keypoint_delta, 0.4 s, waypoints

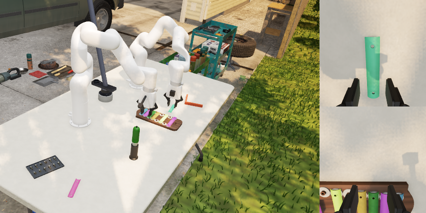R 32 923 1543, 0 100 0, -91 0 42, 45. L 207 961 1750, 0 100 0, 94 0 -34, 40. Camera 1010, 6 49 87, 99 -12 0

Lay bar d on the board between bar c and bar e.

R507500506500501501499501501 L501490501
